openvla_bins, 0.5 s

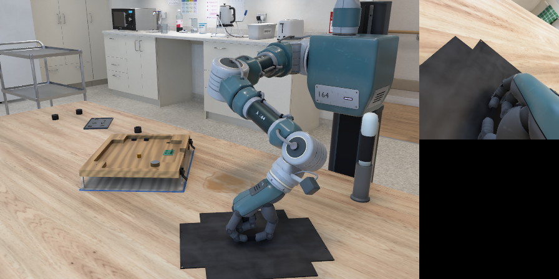R 87 217 834, 0 95 32, -100 2 -7, 6, tips 17 33 105, 18 62 106, 6 45 63, -10 43 56, -22 41 51. Base. Camera 472, -1 -95 -32

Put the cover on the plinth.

127 109 123 128 128 128 0 128 128 128 128 128 128 128 128 128 128 128 128 128 128 128 128 128 128
